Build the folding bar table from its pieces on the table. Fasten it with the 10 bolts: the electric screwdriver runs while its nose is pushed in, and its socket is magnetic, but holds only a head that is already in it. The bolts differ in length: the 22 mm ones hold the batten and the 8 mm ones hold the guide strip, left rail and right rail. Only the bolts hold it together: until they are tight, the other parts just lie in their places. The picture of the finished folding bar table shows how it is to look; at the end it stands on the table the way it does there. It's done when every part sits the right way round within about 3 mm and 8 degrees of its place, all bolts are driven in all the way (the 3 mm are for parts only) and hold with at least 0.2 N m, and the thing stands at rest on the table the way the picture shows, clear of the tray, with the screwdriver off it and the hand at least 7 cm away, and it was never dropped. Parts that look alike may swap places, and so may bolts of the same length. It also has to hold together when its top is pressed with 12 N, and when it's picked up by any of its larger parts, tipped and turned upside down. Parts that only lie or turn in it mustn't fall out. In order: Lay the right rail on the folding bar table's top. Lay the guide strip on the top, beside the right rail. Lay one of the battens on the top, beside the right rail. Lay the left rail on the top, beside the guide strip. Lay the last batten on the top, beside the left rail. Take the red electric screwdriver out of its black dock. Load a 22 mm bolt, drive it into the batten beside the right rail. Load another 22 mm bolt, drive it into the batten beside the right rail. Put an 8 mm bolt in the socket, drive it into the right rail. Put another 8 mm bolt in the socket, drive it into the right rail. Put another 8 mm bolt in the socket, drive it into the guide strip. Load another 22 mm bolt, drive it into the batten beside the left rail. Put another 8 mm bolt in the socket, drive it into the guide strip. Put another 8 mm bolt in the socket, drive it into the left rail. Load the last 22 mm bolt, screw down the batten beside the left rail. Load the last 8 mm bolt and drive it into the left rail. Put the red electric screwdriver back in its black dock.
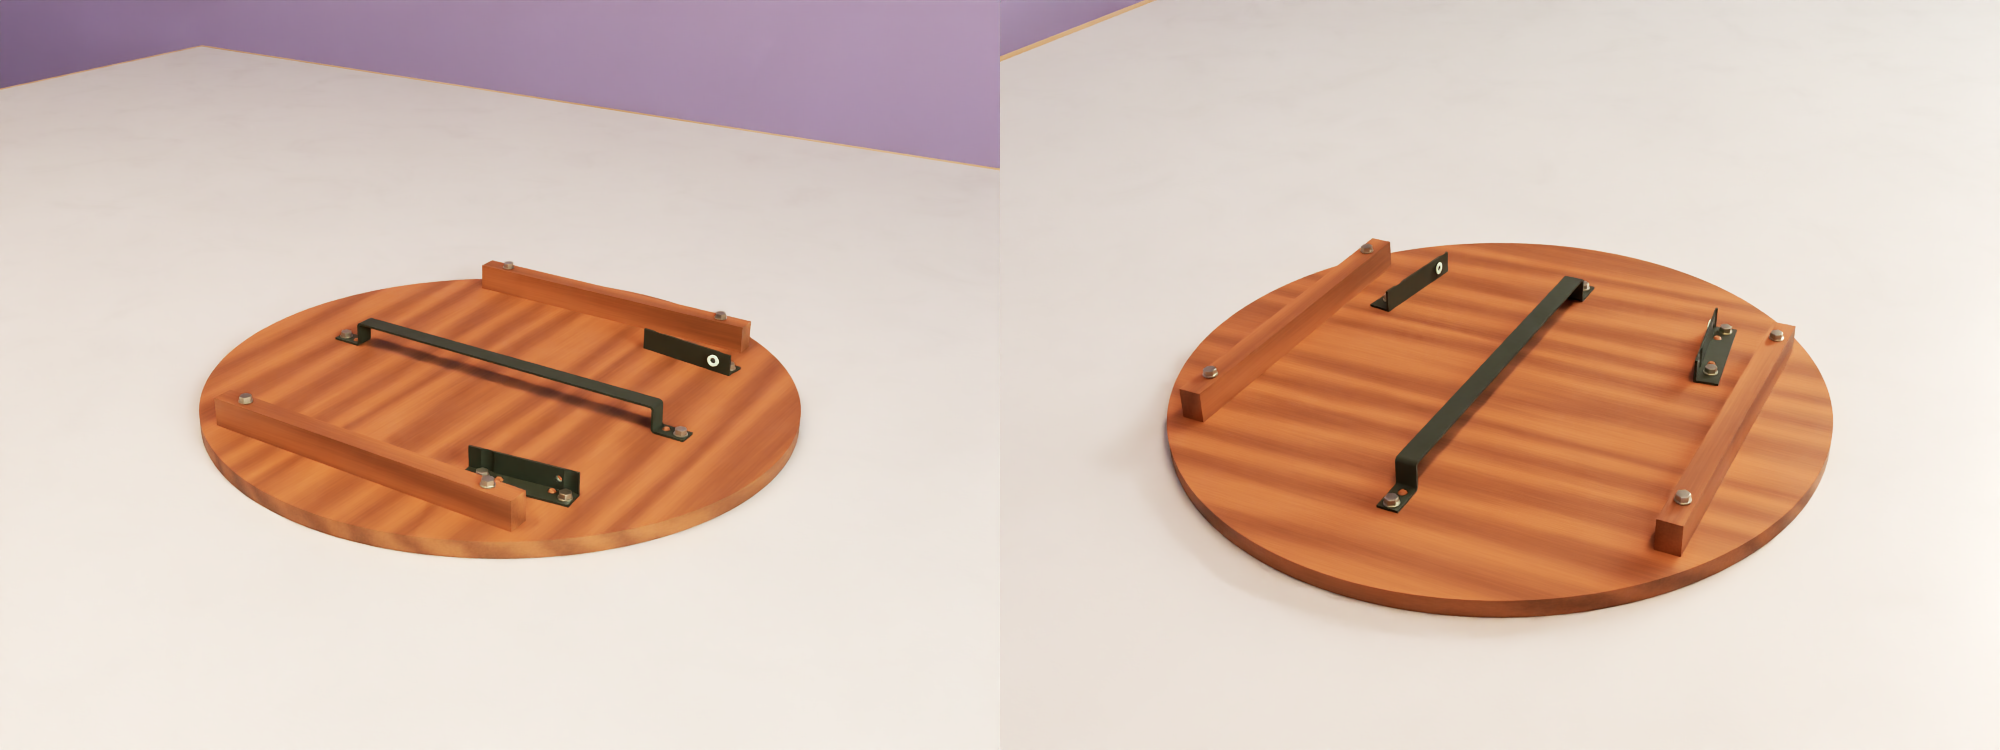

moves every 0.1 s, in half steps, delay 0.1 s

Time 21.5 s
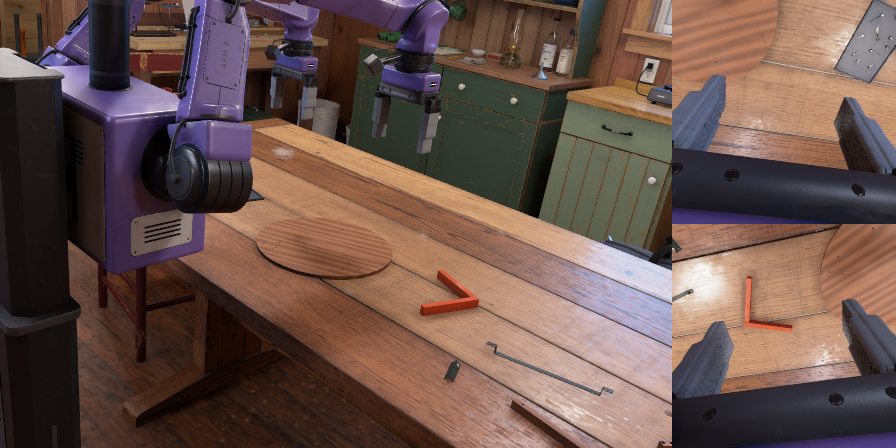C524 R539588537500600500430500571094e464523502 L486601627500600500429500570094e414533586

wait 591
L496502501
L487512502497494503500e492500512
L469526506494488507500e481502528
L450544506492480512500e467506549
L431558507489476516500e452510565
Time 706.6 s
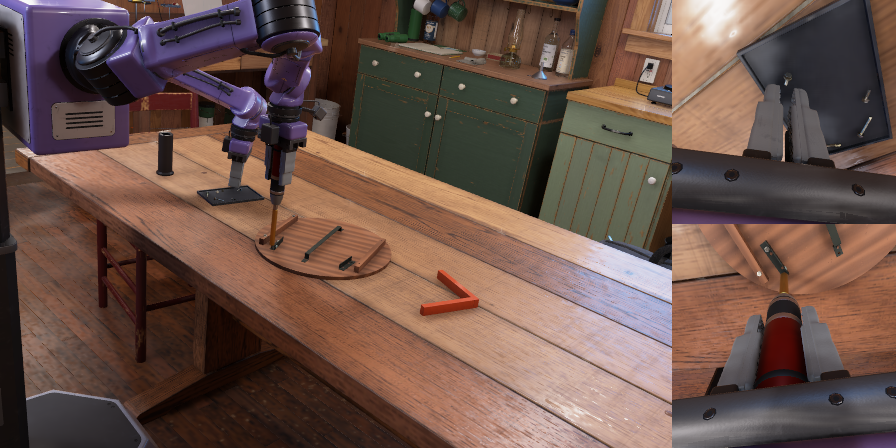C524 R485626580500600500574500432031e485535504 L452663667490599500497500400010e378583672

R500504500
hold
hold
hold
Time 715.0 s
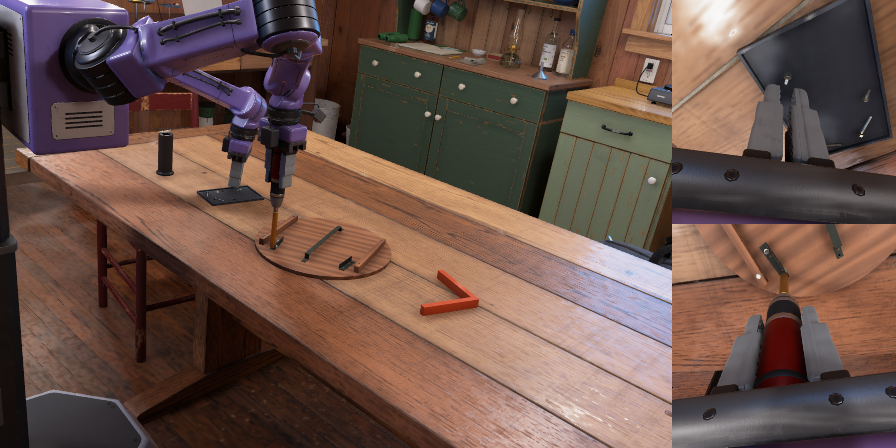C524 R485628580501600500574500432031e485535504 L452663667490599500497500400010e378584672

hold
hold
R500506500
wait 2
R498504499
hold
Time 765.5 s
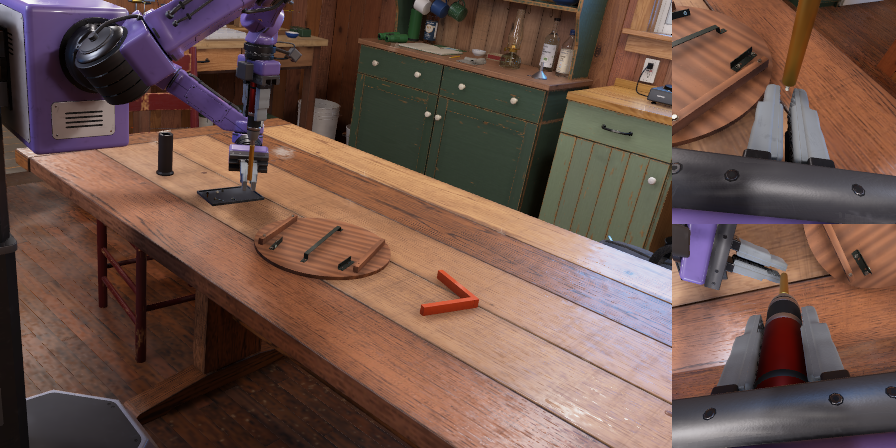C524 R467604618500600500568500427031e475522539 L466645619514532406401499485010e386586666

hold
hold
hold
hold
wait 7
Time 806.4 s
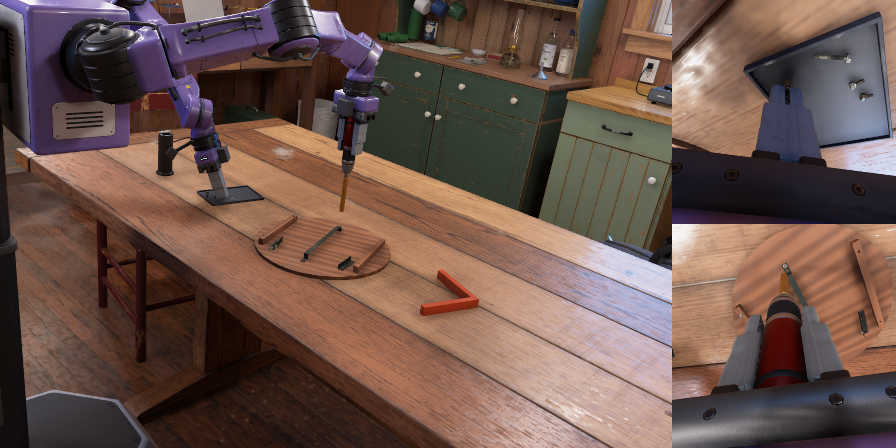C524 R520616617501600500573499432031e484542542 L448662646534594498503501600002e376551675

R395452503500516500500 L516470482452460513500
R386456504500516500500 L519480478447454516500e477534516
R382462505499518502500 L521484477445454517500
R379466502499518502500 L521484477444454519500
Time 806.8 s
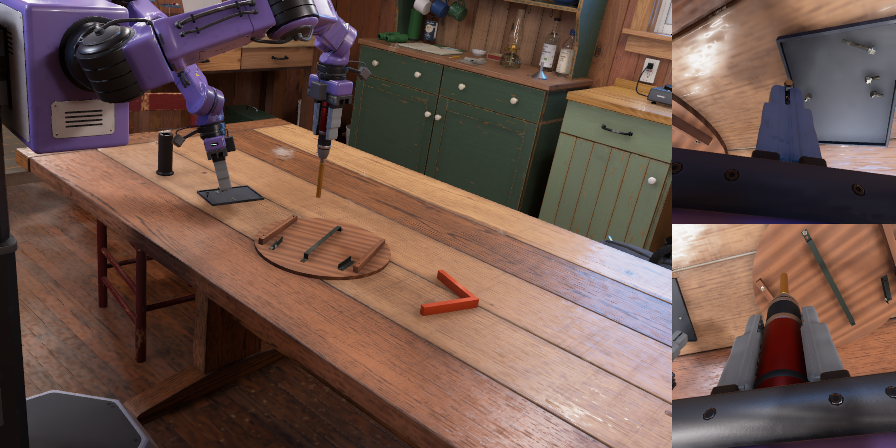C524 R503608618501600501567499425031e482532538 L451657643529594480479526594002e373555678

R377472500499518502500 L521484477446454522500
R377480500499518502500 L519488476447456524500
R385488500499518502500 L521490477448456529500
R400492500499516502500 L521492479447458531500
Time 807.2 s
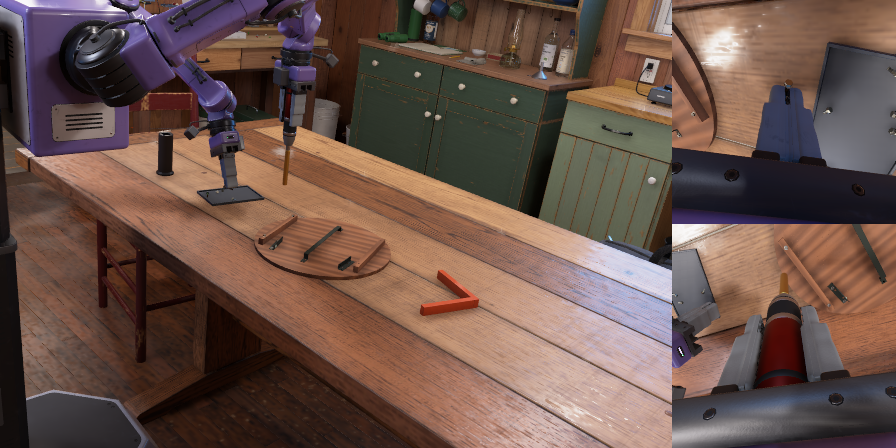C524 R482604618501600501558500419031e477524537 L454655639525588459451548573002e372563679

R421496498500512500500 L521492479449458533500
R440498497500508500500 L521494479450460535500e514550489
R463498498 L521494479451462538500
L521496477450464542500
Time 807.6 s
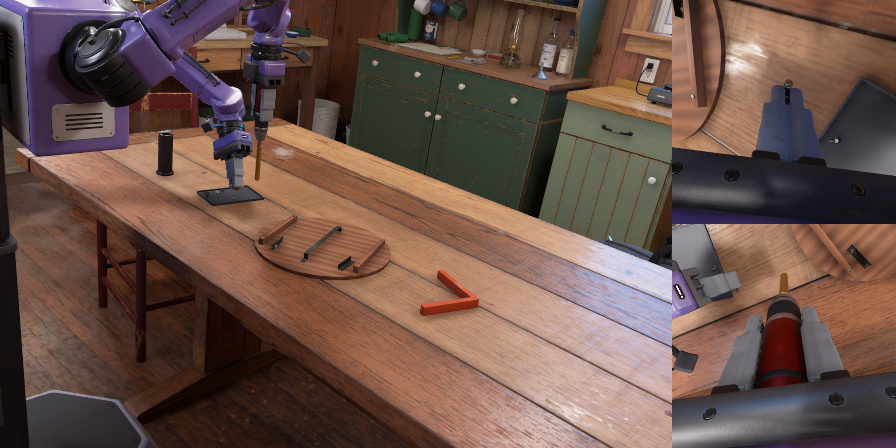C524 R469603618501600500552500415031e473519539 L458654635521577440426553542002e375571677

L521496479452466544500
L523496480452468544500
L522494481453470547500
L520492481452472549500
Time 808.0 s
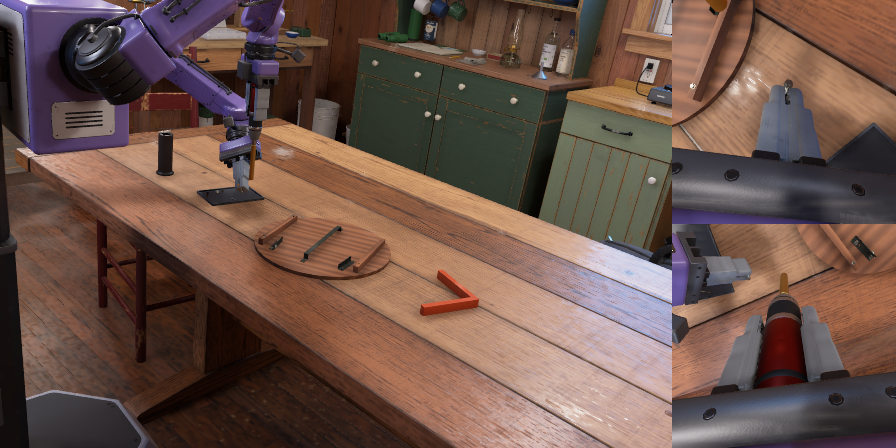C524 R468604618501600500552500415031e473519539 L462653632516562423408538511002e381578672

L520490481454476549500
L520490481457478548500
L517486470465482540500
L514482458475488528500
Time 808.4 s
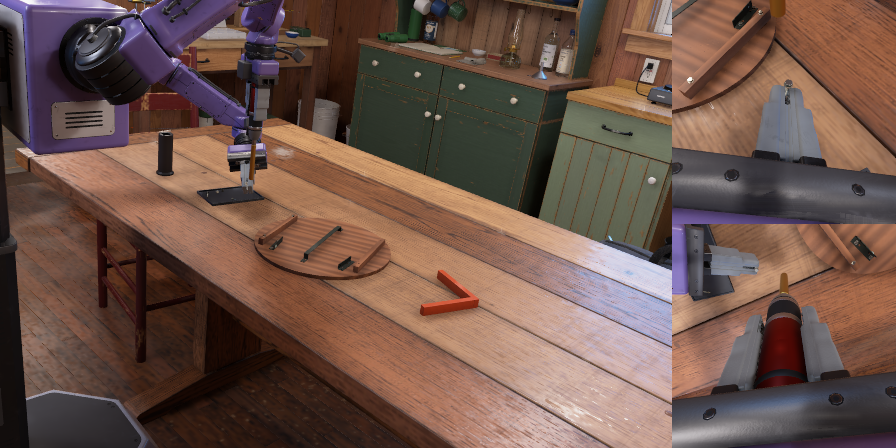C524 R468603618501600500552500415031e473519539 L465651629513544411401510490002e387586665

L510478453487492515500e503504497
Re504504499 L506480458494496507500
L504484472
hold
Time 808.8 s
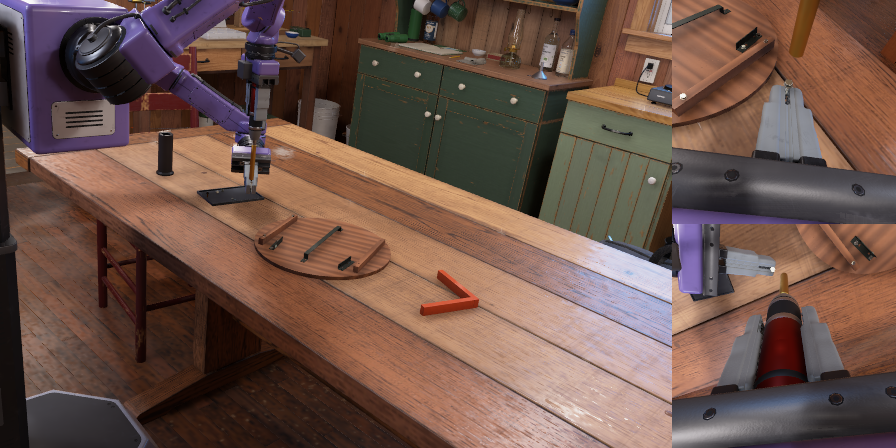C524 R468603618501600500552500415031e474520539 L467648621513537408401499486002e387586664

hold
hold
hold
hold
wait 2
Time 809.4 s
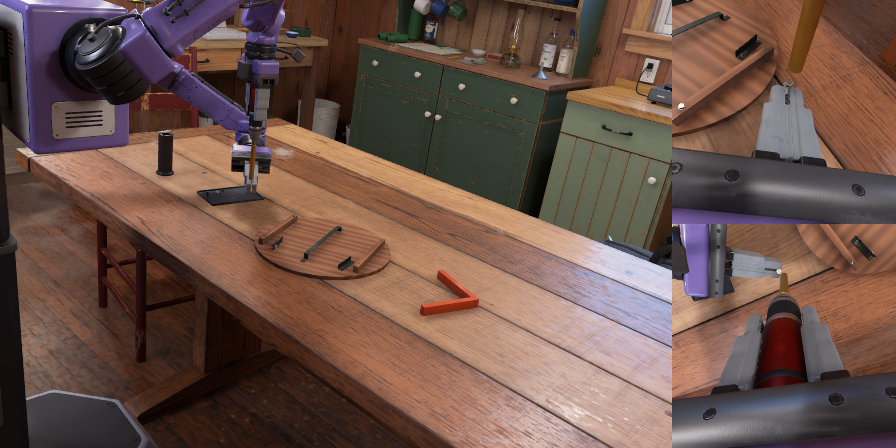C524 R468604618501600500552500415031e474520539 L467647620513537408401499485002e387585664

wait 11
R498498499
R498498499500494500500
R498498499500490500500
hold
hold
hold
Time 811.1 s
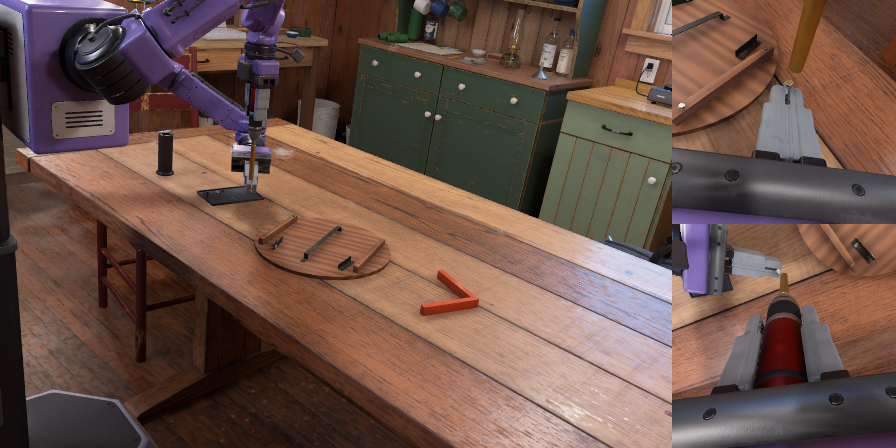C524 R468604618501600500556500417031e474520539 L467647620513537408401499485002e387585664

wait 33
L499500498
L498498493
L496496491
L497494489
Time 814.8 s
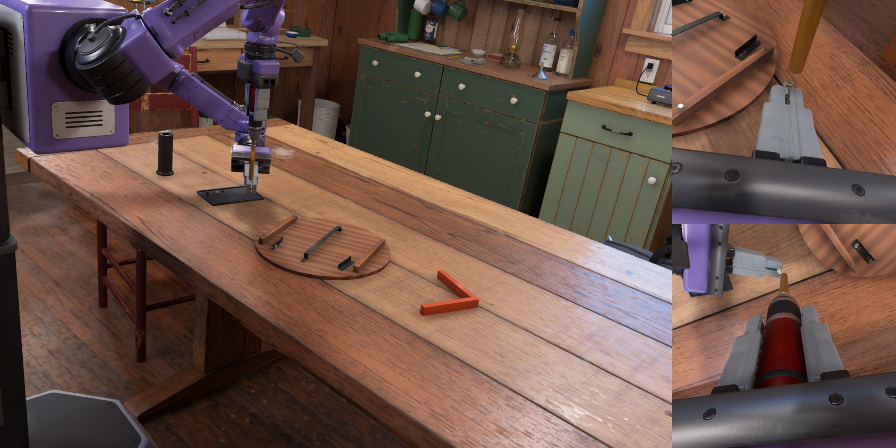C524 R468604618501600500556500417031e474520539 L467647620513537408401499485002e387585665

L497492489
hold
L499492496
hold
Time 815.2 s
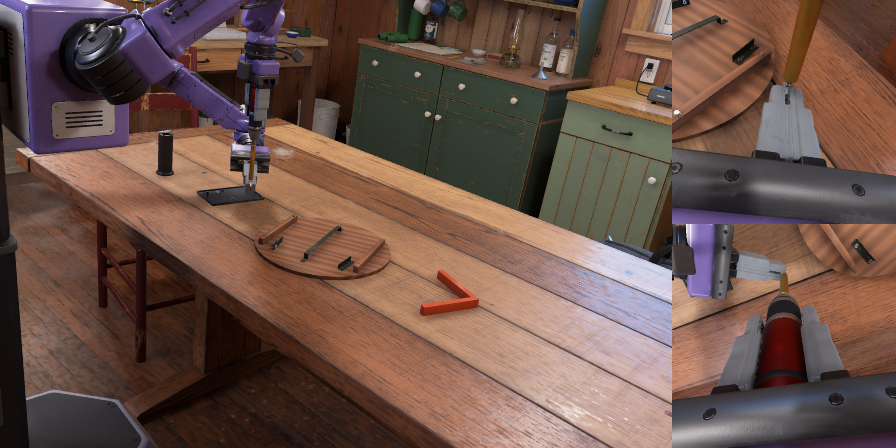C524 R468604618501600500556500417031e474520539 L467646618513537408401499485002e387584666

L500494500
hold
L500496500
L498496499
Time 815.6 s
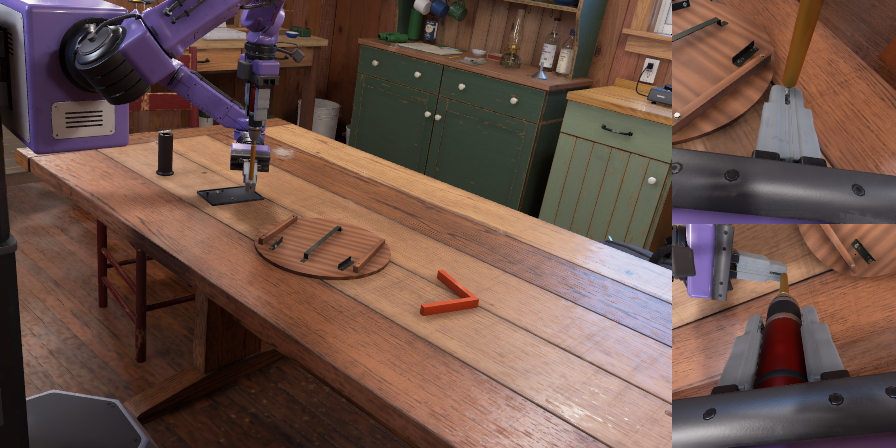C524 R468604618501600501556500417031e474520539 L467646618513537408401499485002e386584666

hold
R498498499500498500500
R498498499500496500500
R498498499500494500500 L500498500
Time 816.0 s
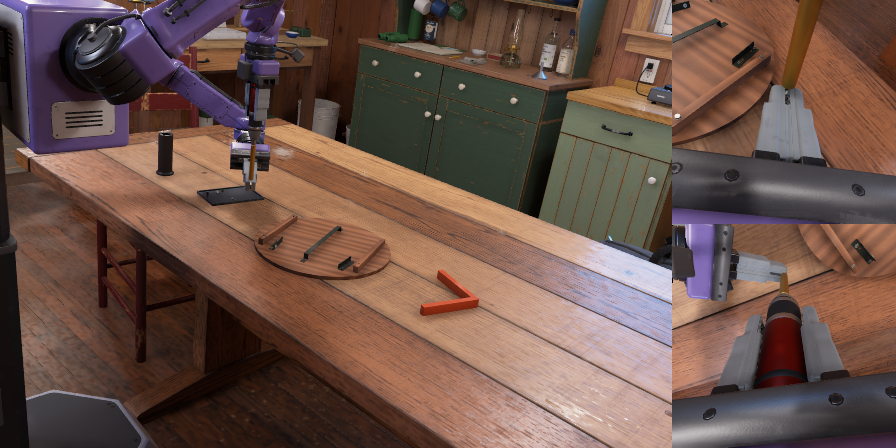C524 R468604618501600501556500417031e474520539 L467645618513537408401499485002e386583666

R498498499500494500500
hold
hold
hold
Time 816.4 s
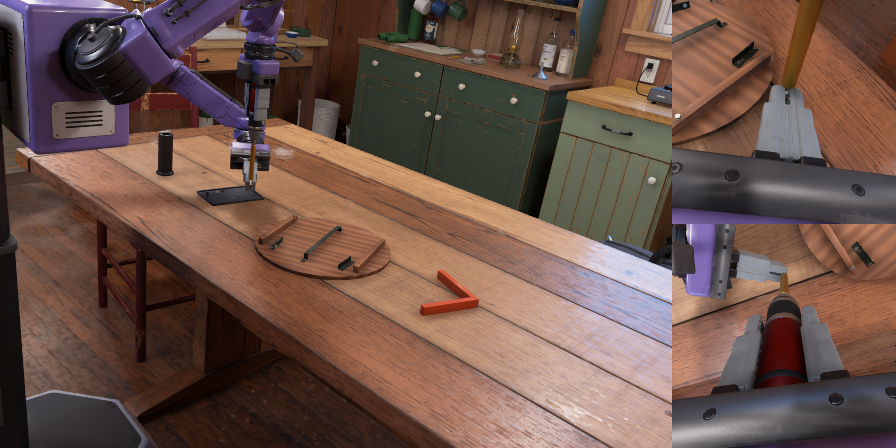C524 R467603618501600501559500419031e474520539 L467645618513537408401499485002e386583666

L501498498500500500505
hold
hold
R498498499499500502500
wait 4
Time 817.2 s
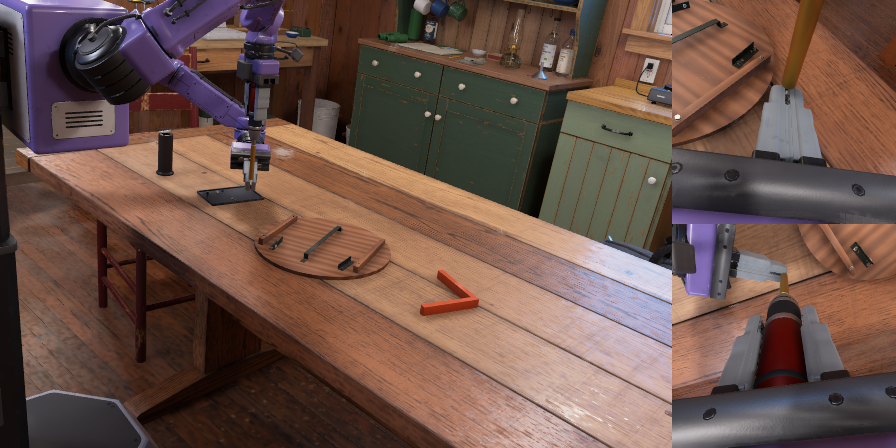C524 R467603618501600500559499419031e474520539 L467645618513537408401499485002e386583666

L500500500
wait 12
L500500500500500500514
L500500500500500500508
hold
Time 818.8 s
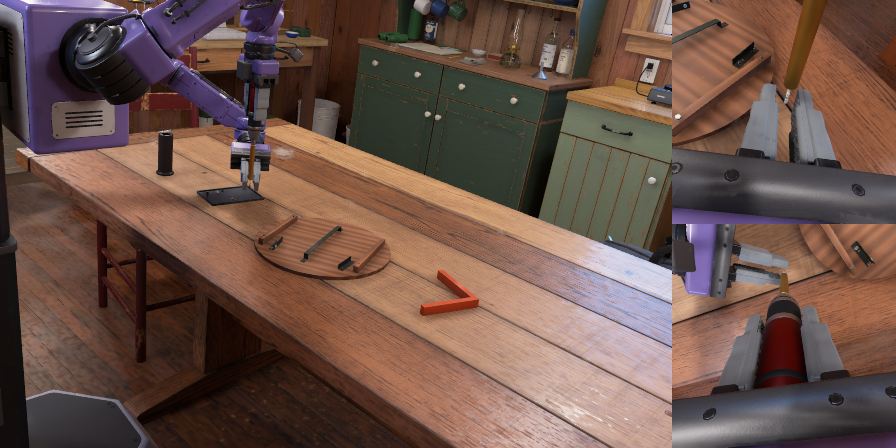C524 R467603618500600500559500419031e474520539 L467645618513537408401499485011e387583666

hold
hold
hold
hold
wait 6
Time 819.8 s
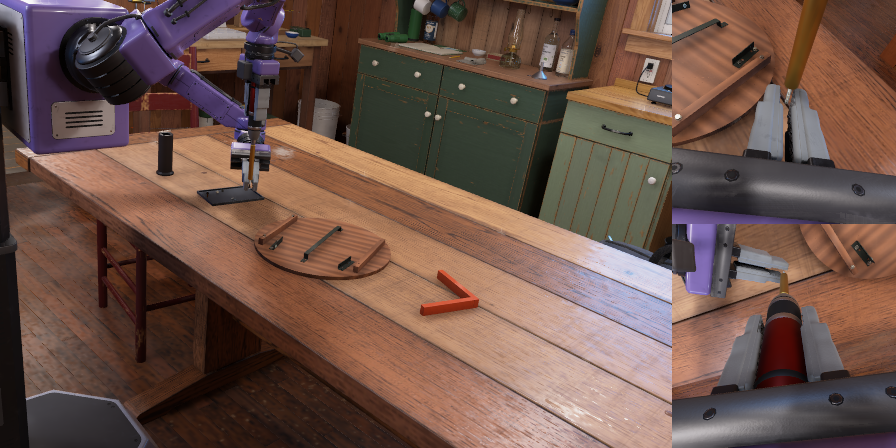C524 R467603618500600500559500419031e474520539 L467645618513537408401499485010e387583666

hold
hold
hold
hold
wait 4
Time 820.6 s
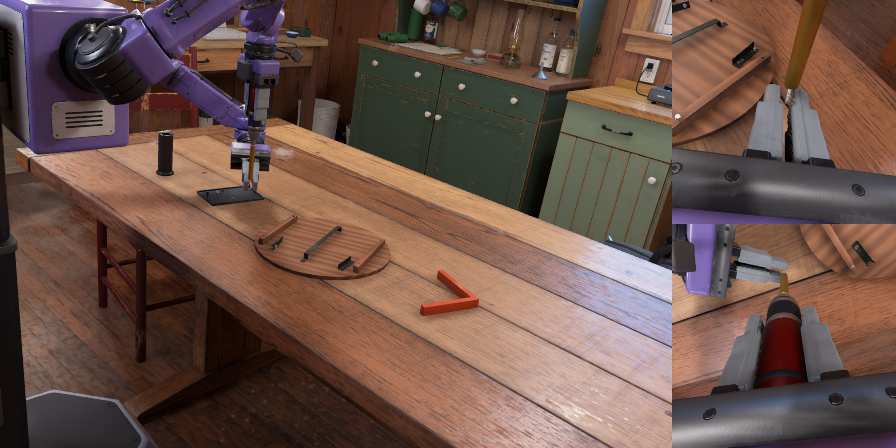C524 R467603618500600500559500419031e474520539 L467645618513537408401499485010e387583666

hold
hold
hold
hold
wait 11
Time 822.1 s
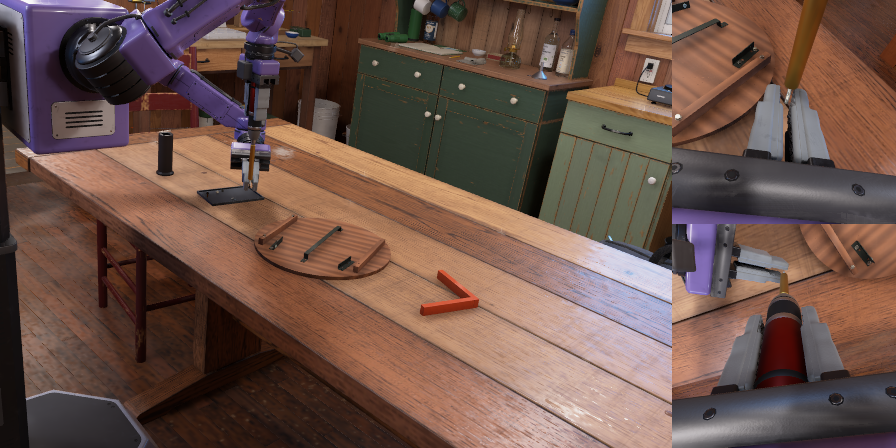C524 R467603618500600500559500419031e474520539 L467645618513537408401499485010e387583666

hold
hold
hold
hold
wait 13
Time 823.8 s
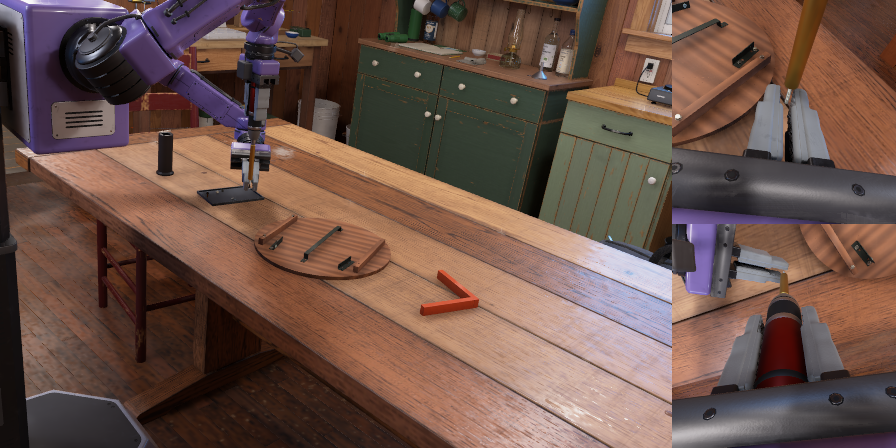C524 R467603618500600500559500419031e474520539 L467645618513537408401499485010e387583666

hold
hold
hold
hold
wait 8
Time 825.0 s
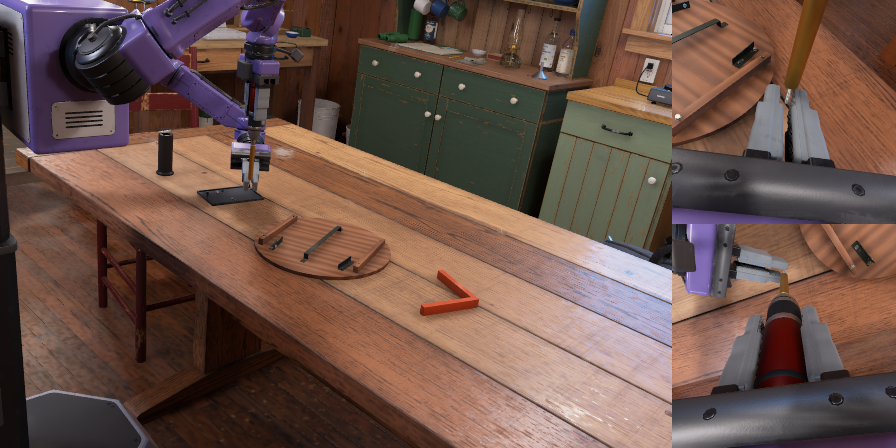C524 R467603618500600500559500419031e474520539 L467645618513537408401499485010e387583666

hold
hold
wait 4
L498500506
L495504526
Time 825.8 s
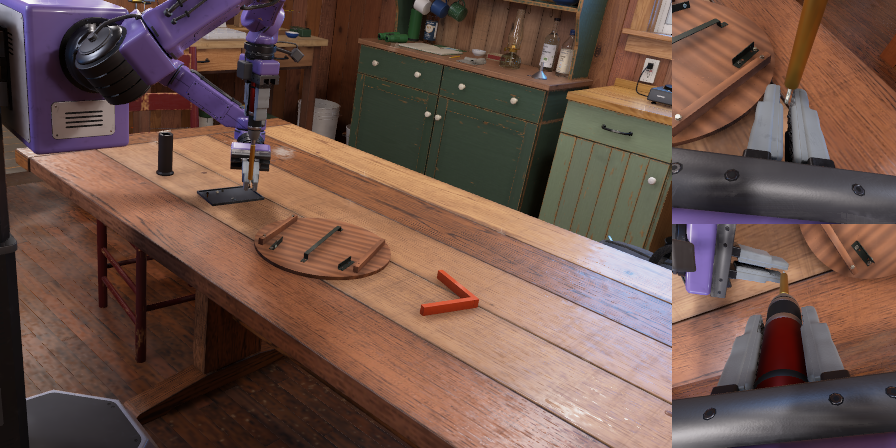C524 R467603618500600500559500419031e474520539 L467645618513537408401499485010e387583666

L488510547503500503500
L482512563514498508500
R507498498 L475510564529496515503
R527494493500498500500 L471508558541496518503
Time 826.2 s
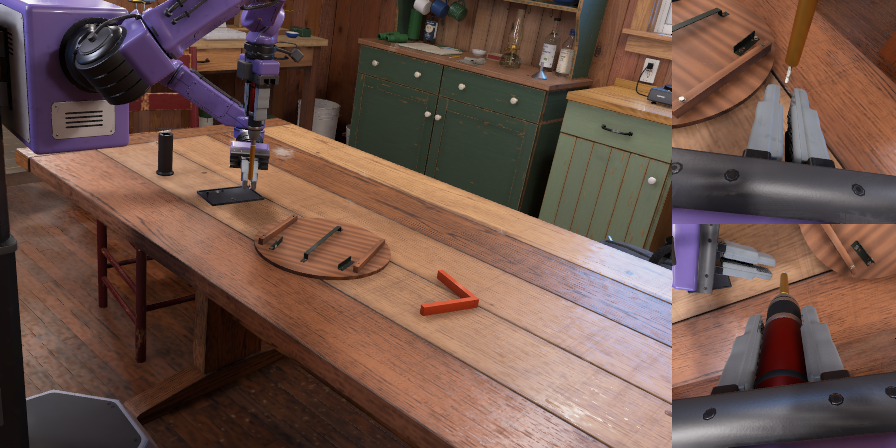C524 R467604618500600500559500419031e474520539 L465647626513542410401497485010e385581668

R556492487500496500500 L470506547548494522496
R588490478500494500500 L469506543550494523500
R612490472500492500500 L469506543552492523500e492418514
R622492467500490500500e530532461 L469506543552492523500
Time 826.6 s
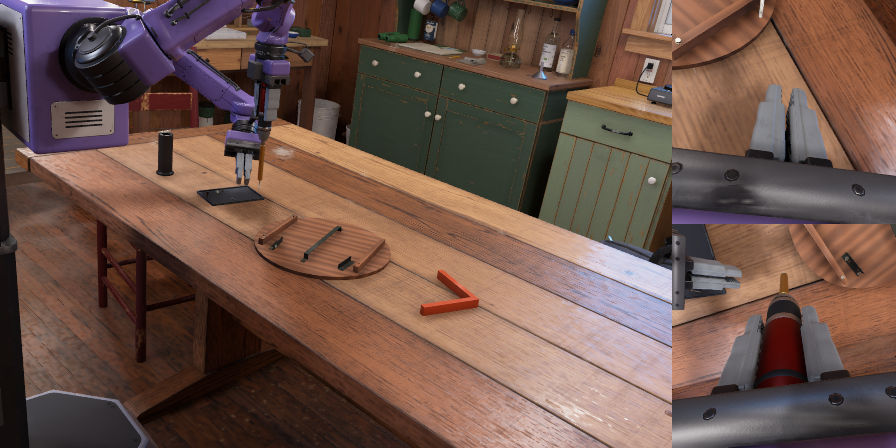C524 R478602616500600500561500421031e478523534 L460648634509566425403490479008e383567672

R625496465500490500500 L468506545552490521500e501418498
R625502464501490498500 L466508546552490521500
R627504466501490498500 L466506546551490519500
R628512467501490498500 L464508544551490519500
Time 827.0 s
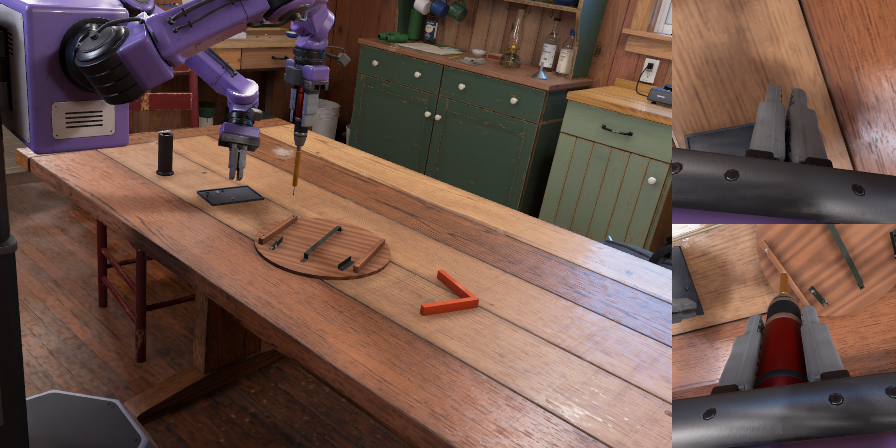C524 R499602610500600500565500424031e482529529 L454649642503586449406485470008e384553671

R628518467500490500500 L464510546553488518500
R627522470500490500500 L466512546553488518500
R627526470501492498500 L468512547554488516500
R625530470501492498500 L470512547554488516500e542448435
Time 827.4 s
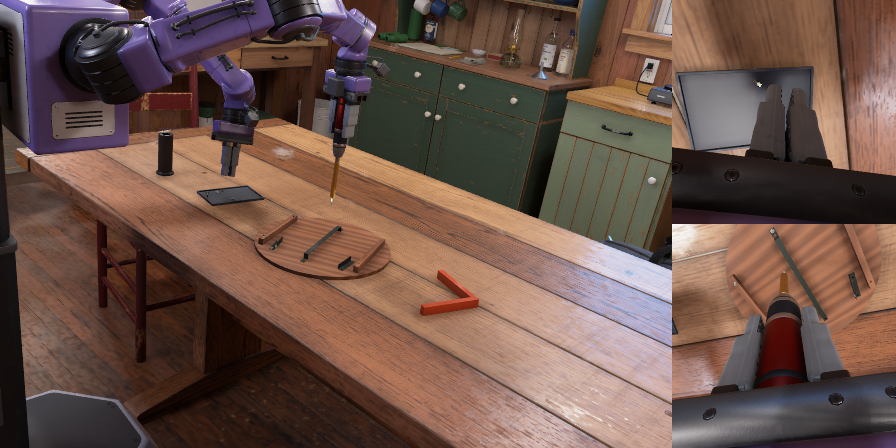C524 R521605604500600500570500428031e486537530 L448651650495597477410486459008e389541663

R620536468501492498500 L470512547554488514500
R606540473501492498500 L467512549553488511500
R584544477501492498500 L468518545549488510500
R552544486 L472532538540490507500
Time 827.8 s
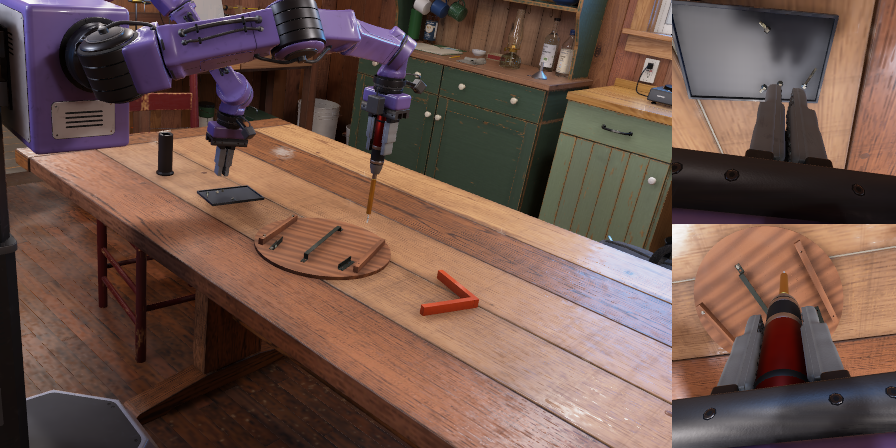C524 R541612599500600500573500432031e488547536 L443653658488599507414494449008e396535651

R524538495 L480546525527494506500
R506524500 L488552513516496503500
L494546507
L498528501
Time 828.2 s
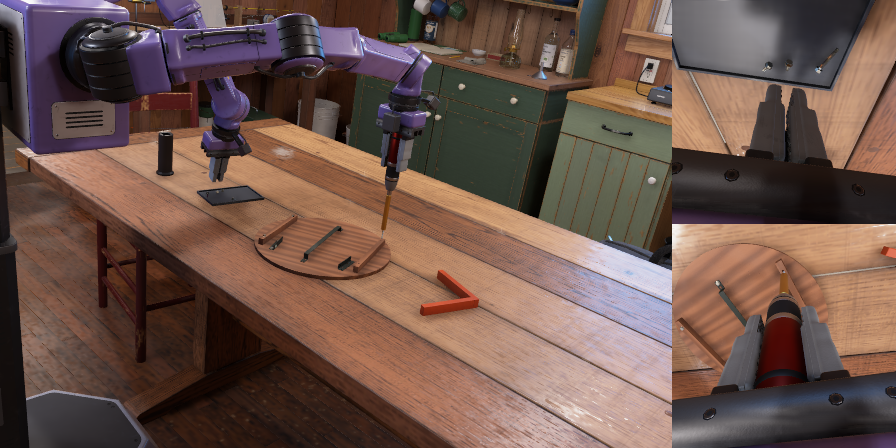C524 R546618598500600500574500433031e488550538 L440661662485596522417499445008e402539644

R498498501
hold
hold
L498500499
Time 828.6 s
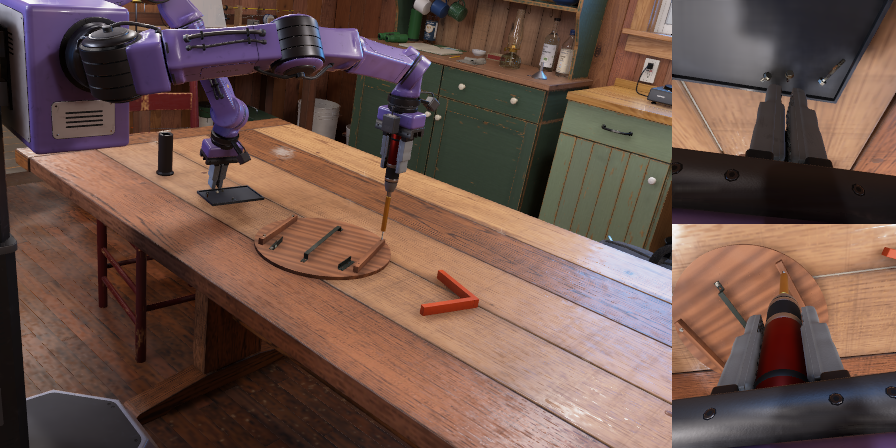C524 R546619598500600500574500433031e488550538 L440663662485596523417500445008e403540644

hold
hold
hold
hold
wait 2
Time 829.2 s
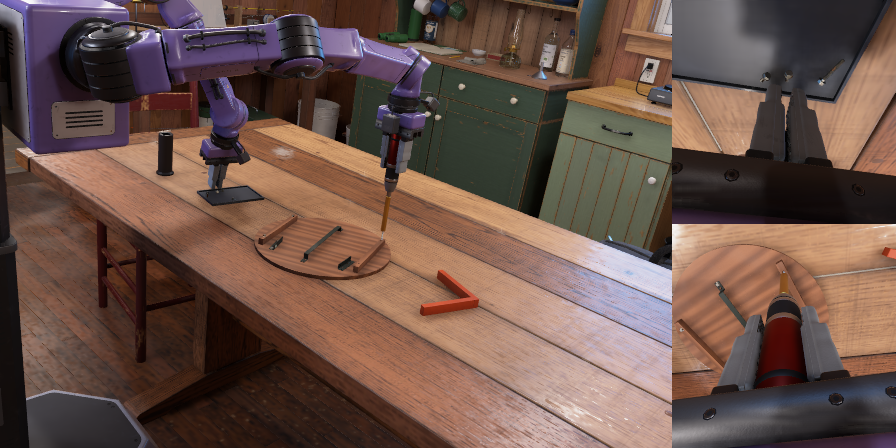C524 R546619598500600500574500433031e488550538 L440663662485596523417500445008e403540644

hold
hold
hold
hold
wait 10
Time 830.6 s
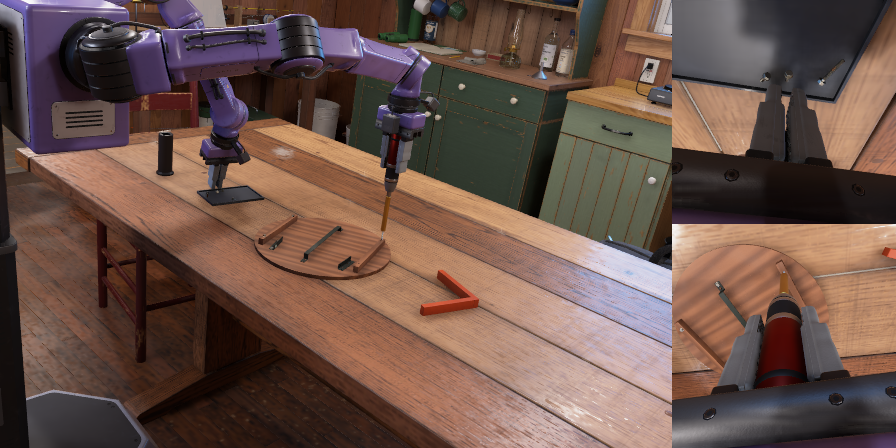C524 R546619598500600500574500433031e488550538 L440663662485596523417500445008e403540644

hold
hold
hold
hold
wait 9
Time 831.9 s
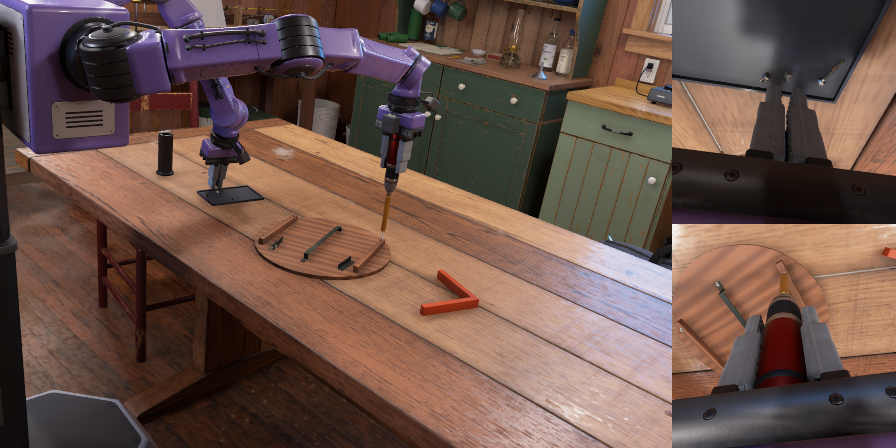C524 R546619598500600500574500433031e488550538 L440663662485596523417500445008e403540644

hold
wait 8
R498500499
hold
R498502499
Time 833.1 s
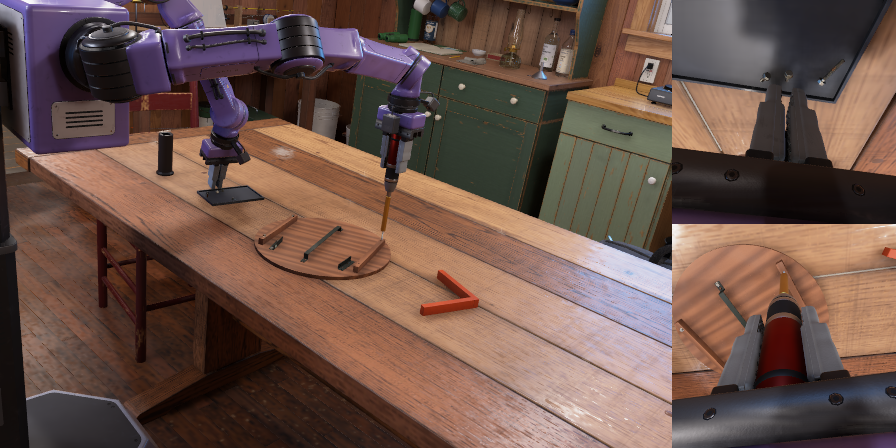C524 R546619598500600500574500433031e488550538 L440663662485596523417500445008e403540644

R498504501
R498504501
R498504501
hold
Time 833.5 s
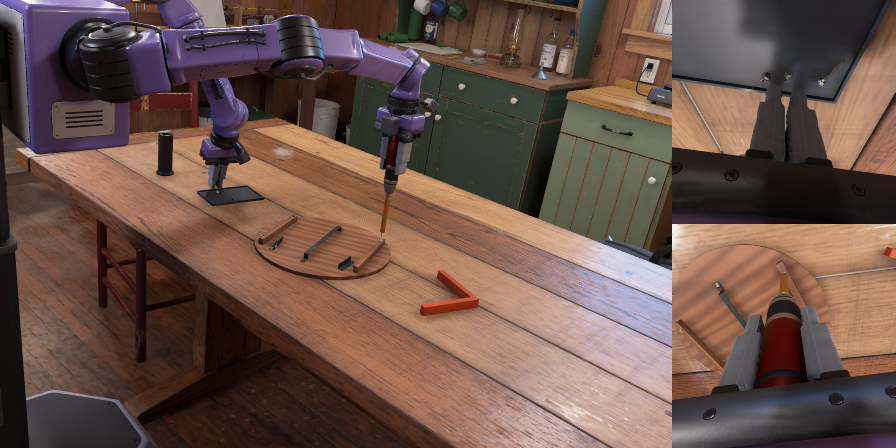C524 R546620598500600500574500433031e488551538 L440663662485596523417500445008e403540644

hold
hold
hold
hold
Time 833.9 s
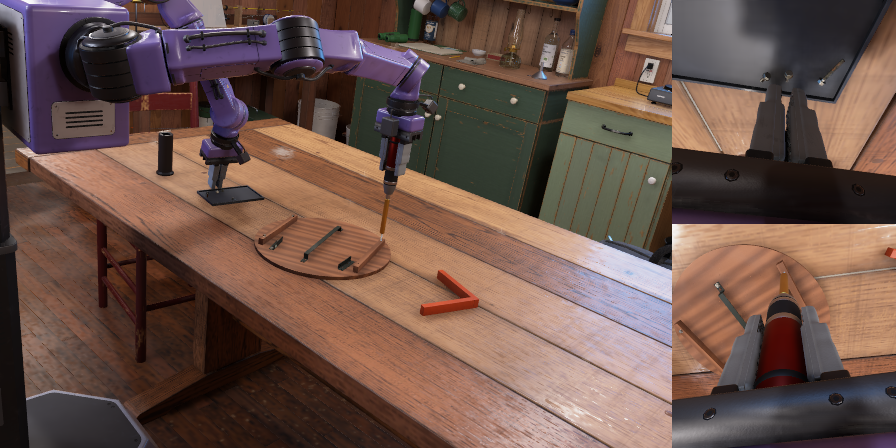C524 R546620598500600500574500433031e488551538 L440663662485596523417500445008e403540644

hold
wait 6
R501502498
R501506498
R501510498
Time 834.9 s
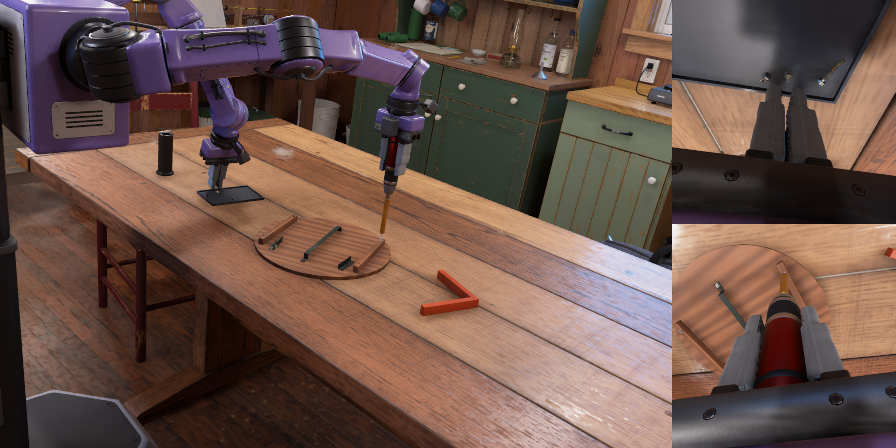C524 R546620598500600500574500433031e488551538 L440663662485596523417500445008e403540644

R500512500
R498512499
R498510501
R498508499
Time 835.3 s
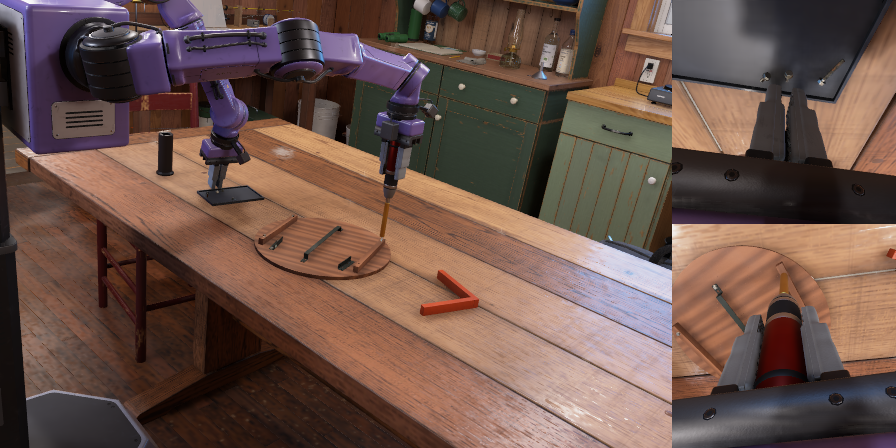C524 R546623598500600500574500433031e488552538 L440663662485596523417500445008e403540644

R498506499
L500500500
R498508499
hold
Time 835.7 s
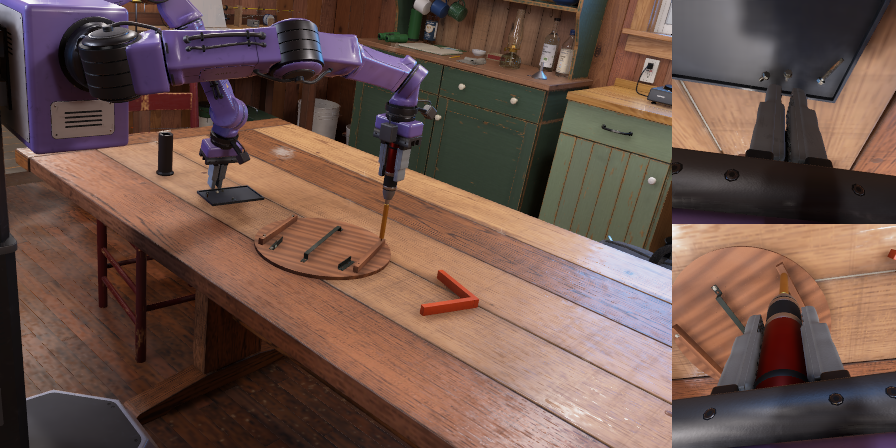C524 R546623598501600500574499433031e488552538 L439663662485596523417500445008e403540644

R501508498
hold
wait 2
R500508500
hold
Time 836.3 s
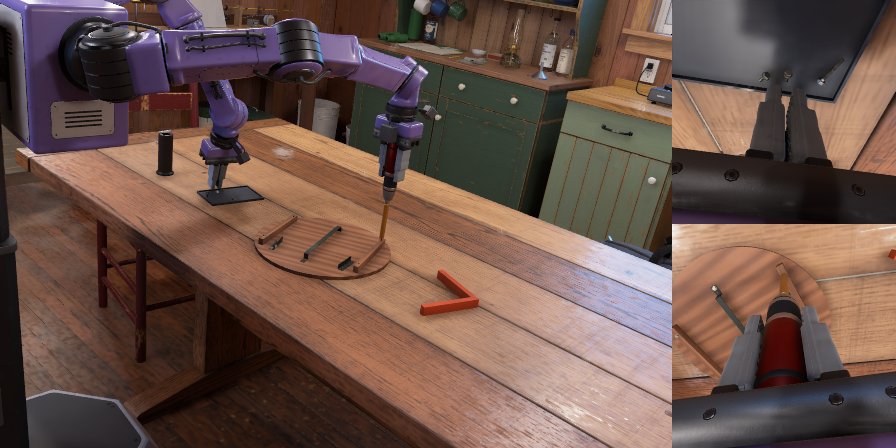C524 R546624598501600501574500433031e488553538 L439663662485596523417500445008e403540644

hold
hold
hold
hold
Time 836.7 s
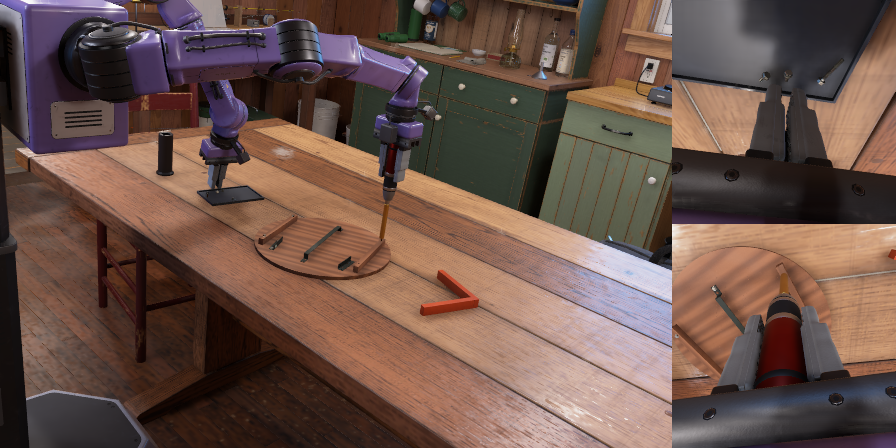C524 R546624598501600500574500433031e488553539 L439663662485596523417500445008e403540644

hold
hold
R500508500
R498508499
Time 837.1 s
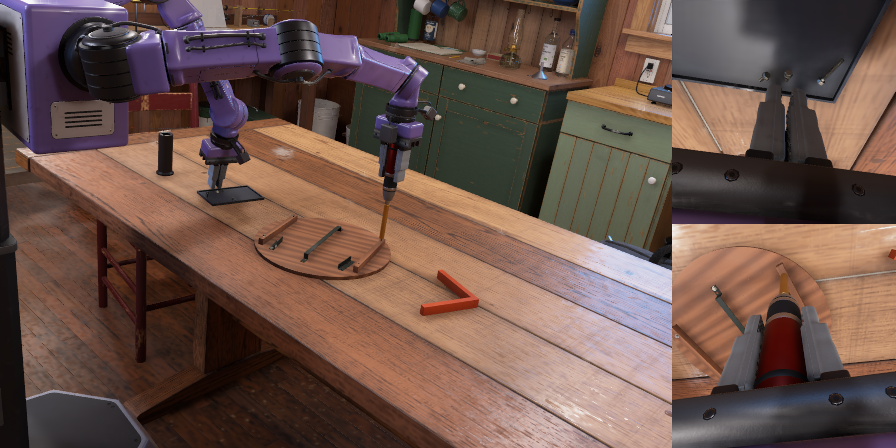C524 R546624598501600500574500433031e488553539 L439663662485596523417500445008e403540644

hold
hold
hold
hold
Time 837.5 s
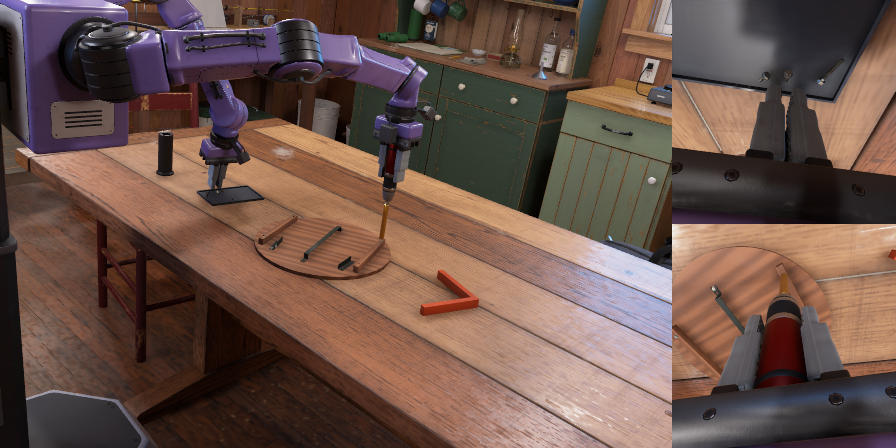C524 R546624598501600500574499433031e488553538 L439663662485596523417500445008e403540644

R501508498
R500508500
hold
R500508500
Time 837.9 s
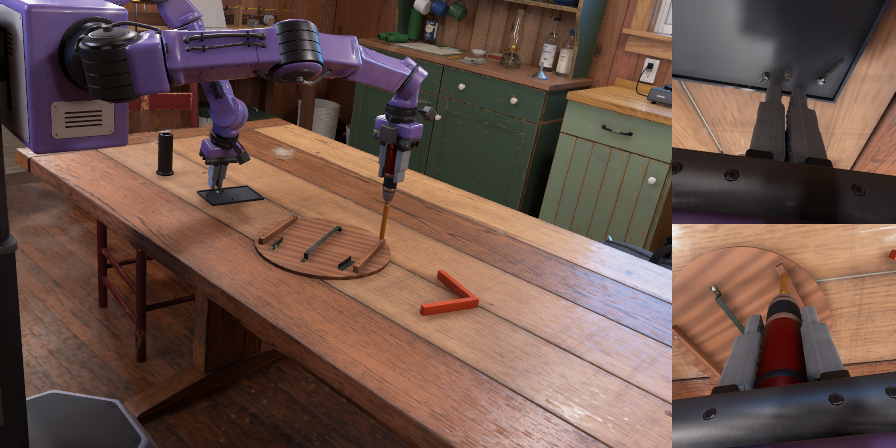C524 R546624598501600500574500433031e488553539 L439663662485596523417500445008e403540644

hold
hold
R498510499
hold
